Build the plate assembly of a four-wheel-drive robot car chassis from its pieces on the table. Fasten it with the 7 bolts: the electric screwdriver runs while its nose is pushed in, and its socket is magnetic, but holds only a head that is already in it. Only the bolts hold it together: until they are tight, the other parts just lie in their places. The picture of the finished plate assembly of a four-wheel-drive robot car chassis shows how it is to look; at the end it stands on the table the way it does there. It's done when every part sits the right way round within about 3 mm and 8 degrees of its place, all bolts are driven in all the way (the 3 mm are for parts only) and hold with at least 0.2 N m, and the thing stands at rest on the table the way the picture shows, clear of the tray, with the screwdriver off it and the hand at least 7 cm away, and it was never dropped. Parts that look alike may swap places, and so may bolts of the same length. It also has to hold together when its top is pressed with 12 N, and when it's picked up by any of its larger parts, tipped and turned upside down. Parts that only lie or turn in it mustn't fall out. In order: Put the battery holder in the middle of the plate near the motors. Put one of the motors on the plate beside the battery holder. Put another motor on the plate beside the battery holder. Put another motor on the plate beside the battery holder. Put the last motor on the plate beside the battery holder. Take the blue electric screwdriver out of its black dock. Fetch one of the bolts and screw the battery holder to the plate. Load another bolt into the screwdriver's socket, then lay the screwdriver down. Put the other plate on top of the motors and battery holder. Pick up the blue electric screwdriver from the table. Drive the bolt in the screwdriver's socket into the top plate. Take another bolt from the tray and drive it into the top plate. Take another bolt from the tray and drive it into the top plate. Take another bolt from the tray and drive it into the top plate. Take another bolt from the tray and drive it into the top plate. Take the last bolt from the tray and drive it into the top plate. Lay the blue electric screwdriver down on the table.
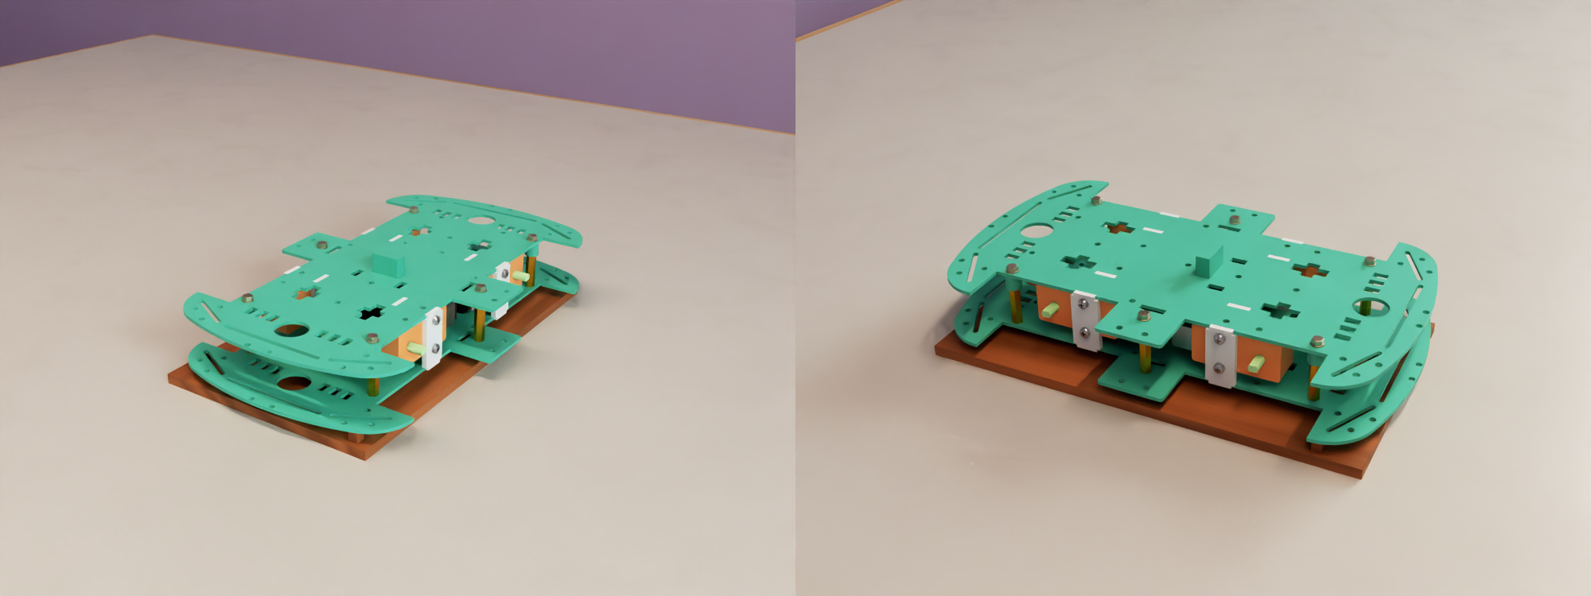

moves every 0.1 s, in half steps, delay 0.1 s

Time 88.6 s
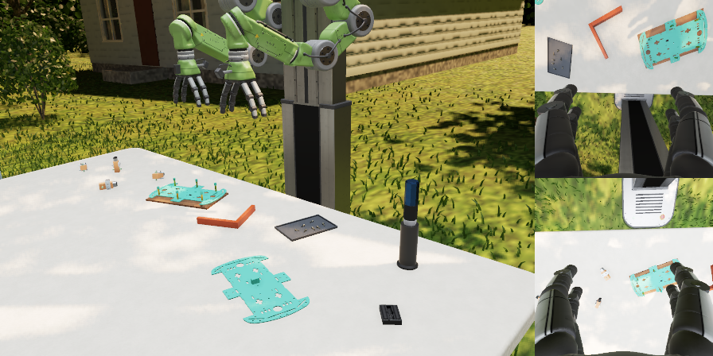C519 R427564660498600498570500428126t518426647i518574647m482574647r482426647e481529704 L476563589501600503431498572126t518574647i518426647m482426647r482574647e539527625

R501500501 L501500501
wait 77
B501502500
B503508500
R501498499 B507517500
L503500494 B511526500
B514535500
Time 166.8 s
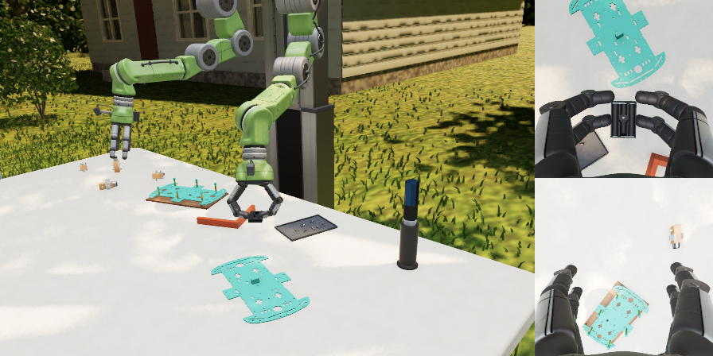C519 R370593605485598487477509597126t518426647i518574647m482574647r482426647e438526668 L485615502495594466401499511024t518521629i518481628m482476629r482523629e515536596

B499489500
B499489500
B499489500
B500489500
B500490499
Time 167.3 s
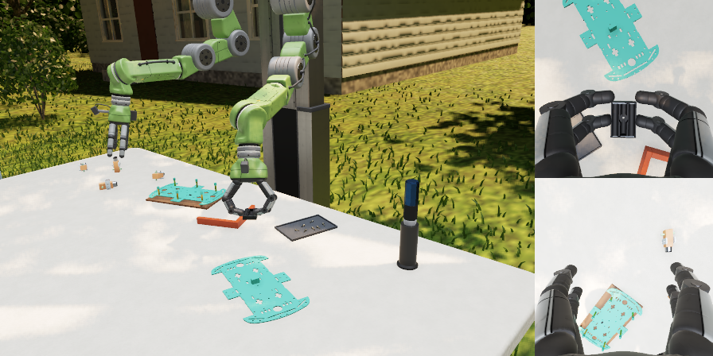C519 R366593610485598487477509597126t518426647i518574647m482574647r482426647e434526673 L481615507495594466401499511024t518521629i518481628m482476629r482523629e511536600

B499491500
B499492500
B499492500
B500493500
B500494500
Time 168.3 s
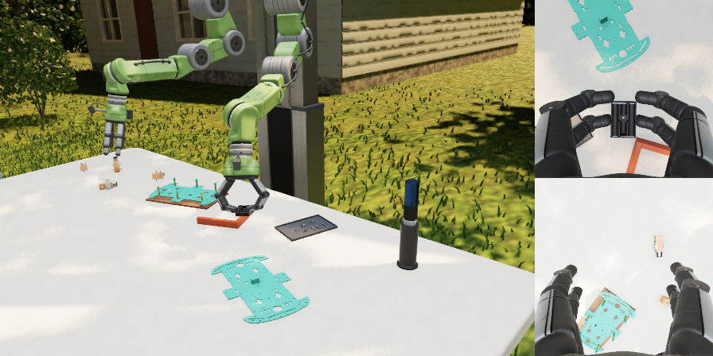C519 R362593615485598487477509597126t518426647i518574647m482574647r482426647e429526678 L477615512495594466401499512024t518521629i518481628m482476629r482523629e507536605

B499498500
B499496500
B499495500
B500493500
B500492499
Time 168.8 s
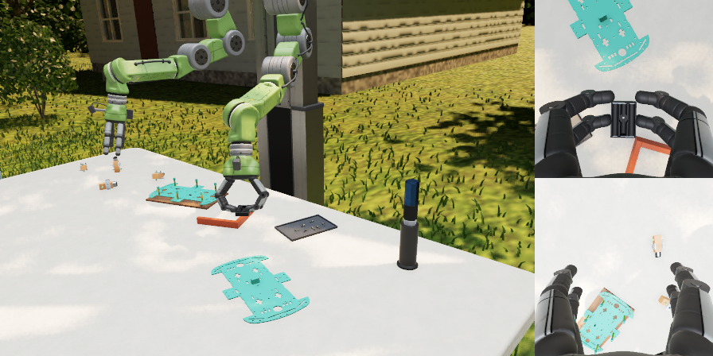C519 R361593616485598487477509597126t518426647i518574647m482574647r482426647e429526679 L476615513495594466401499512024t518521629i518481628m482476629r482523629e506536606

B500491499
B499491500
B499490500
B499490500
B500489500
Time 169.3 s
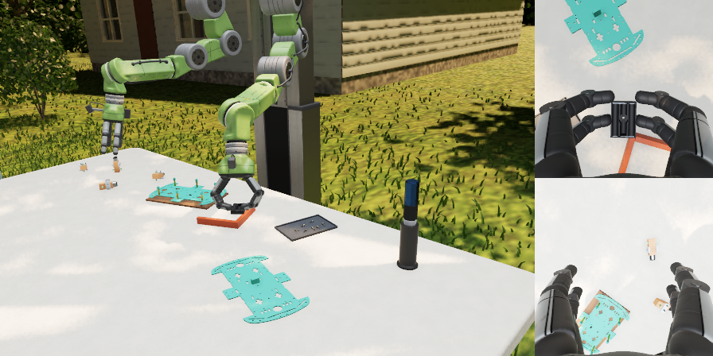C519 R358593619485598487477509597126t518426647i518574647m482574647r482426647e426526682 L473615516495594466401499512024t518521629i518481628m482476629r482523629e503536609

B500489500
B499489500
B499489500
B499489500
B499490500
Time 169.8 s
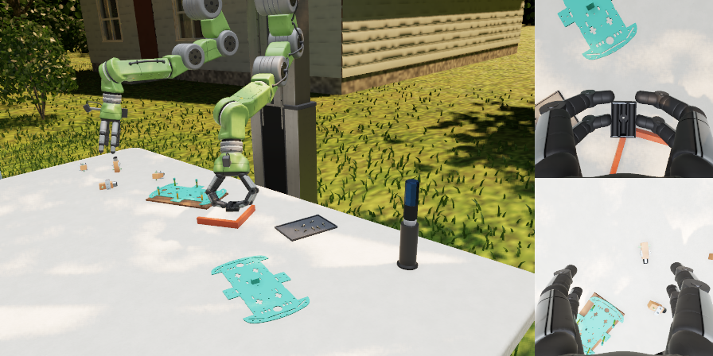C519 R354593624485598487477509597126t518426647i518574647m482574647r482426647e422526686 L469615520495594466401499512024t518521629i518481628m482476629r482523629e500536614

B499490500
B500491500
B500492500
B500493500
B499494500
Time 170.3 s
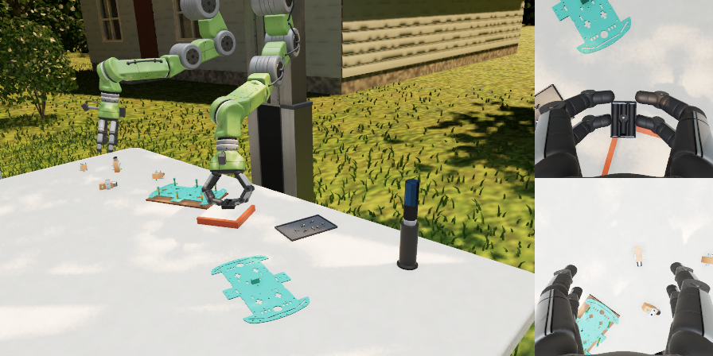C519 R351593627485598487477509597126t518426647i518574647m482574647r482426647e419526690 L466615524495594466401499512024t518521629i518481628m482476629r482523629e496536617

B499495500
hold
B500498500
hold
B500499500
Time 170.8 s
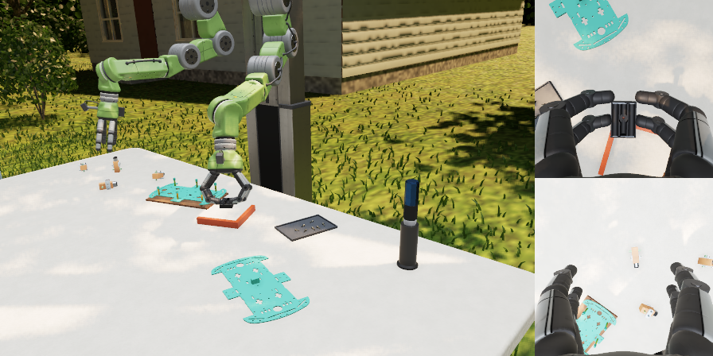C519 R350593629485598487477509597126t518426647i518574647m482574647r482426647e418526692 L465614526495594466401499512024t518521629i518481628m482476629r482523629e495536619

B500498500
B500496500
B500495500
B500494500
B500493500
